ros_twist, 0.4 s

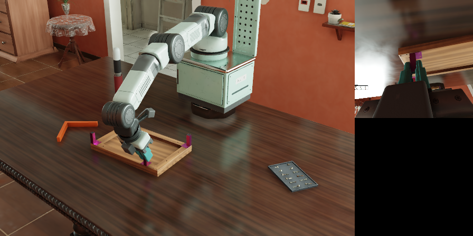R 543 131 76, -50 -5 -87, 9 -100 1, 12. Camera 1365 983 815, -67 -58 -46, -65 76 0

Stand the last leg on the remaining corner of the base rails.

twist: {linear: {x: -0.001, y: 0.000, z: -0.006}, angular: {x: 0.00, y: 0.00, z: 0.00}}
gripper: {position: 0.000}
